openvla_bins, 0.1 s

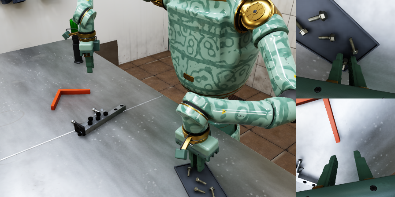R -235 -127 1191, 0 86 52, -3 -52 85, 34. L 142 190 837, 13 78 61, -69 -36 62, 13. Base. Camera 613, 0 -86 -51

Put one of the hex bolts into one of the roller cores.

128 128 128 128 128 128 78 127 123 126 128 128 129 17 128 128 128
